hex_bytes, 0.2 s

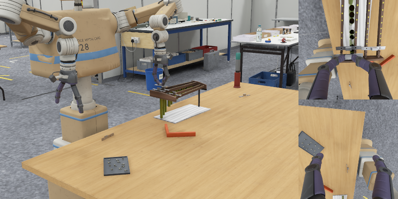R -331 425 1462, -8 100 6, -76 -10 64, 126, tips 0 -74 146, 0 74 147. L 47 450 1915, 0 100 0, 72 0 -69, 13, tips 0 15 145, 0 -14 146. Base. Camera 640, -1 27 96, 100 3 0

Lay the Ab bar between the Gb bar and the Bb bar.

8037F780380080080000080080080080080080080880180A800800800FFF800800800800800800800800800
